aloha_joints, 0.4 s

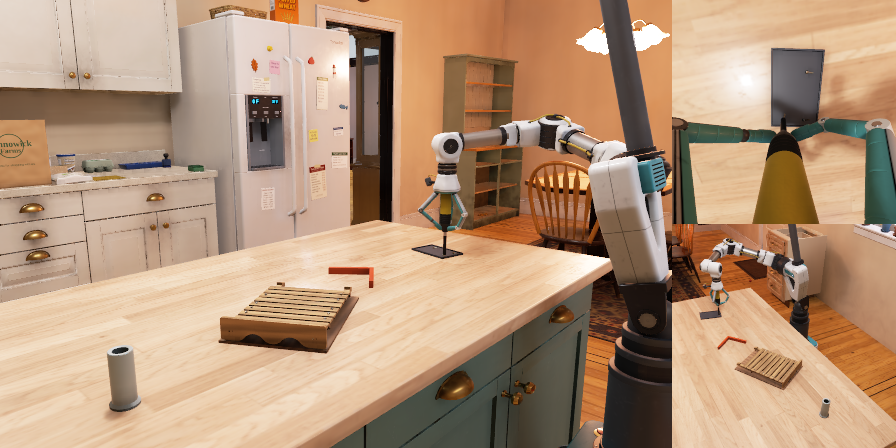R joints 125 39 -111 88 -74 84 -1, 625 -149 69, 0 -1 -100, -69 -73 1, 20, tips 0 -17 166, 15 7 166, -13 7 166. Torso joints 171. Base. Camera -199 1302 446, 65 -73 -20, -75 -66 -1
[2.180, 0.675, -1.938, 1.535, -1.299, 1.460, -0.022, 0.11, 0.000, -0.017, 0.166, 0.015, 0.007, 0.166, -0.013, 0.007, 0.166, 0.171, 0.000, 0.000, 0.000]

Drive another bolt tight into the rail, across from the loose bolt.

[2.155, 0.692, -1.886, 1.543, -1.329, 1.483, -0.835, 0.03, 0.000, 0.006, 0.150, -0.012, -0.011, 0.143, 0.006, -0.005, 0.151, 0.169, 0.000, 0.000, 0.000]
